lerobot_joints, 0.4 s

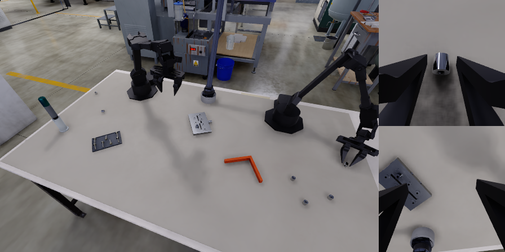R joints 53 23 52 -2 107 56, 337 -111 258, 1 -4 -100, -6 -100 4, 66. L joints -77 21 125 61 63 -141, 285 738 15, 74 -27 -61, -35 -94 0, 28. Camera 967 231 738, -66 -25 -71, -34 94 -2
{"right_j1.pos": 53.2, "right_j2.pos": 22.6, "right_j3.pos": 52.0, "right_j4.pos": -2.0, "right_j5.pos": 107.1, "right_j6.pos": 55.8, "right_grip.pos": 100, "left_j1.pos": -77.1, "left_j2.pos": 20.7, "left_j3.pos": 124.8, "left_j4.pos": 61.2, "left_j5.pos": 63.2, "left_j6.pos": -141.4, "left_grip.pos": 43}

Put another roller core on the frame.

{"right_j1.pos": 53.2, "right_j2.pos": 22.6, "right_j3.pos": 52.0, "right_j4.pos": -2.0, "right_j5.pos": 107.1, "right_j6.pos": 55.8, "right_grip.pos": 100, "left_j1.pos": -77.2, "left_j2.pos": 20.8, "left_j3.pos": 124.9, "left_j4.pos": 61.5, "left_j5.pos": 63.2, "left_j6.pos": -141.4, "left_grip.pos": 17}
